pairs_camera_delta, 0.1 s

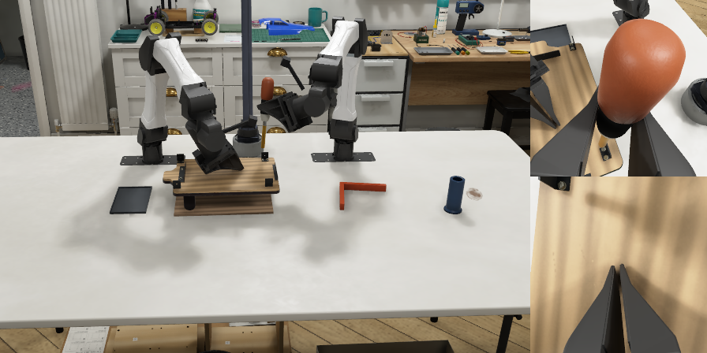R -68 -29 1727, 38 69 61, 41 47 -78, 5. L -5 -197 1741, -85 28 44, 37 -27 89, 29. Camera 835, 0 -90 -44

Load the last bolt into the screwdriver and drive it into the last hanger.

L: position x=+1 y=-6 z=+0 rotation rx=-1.2 ry=-0.2 rz=+0.4 grip=-10
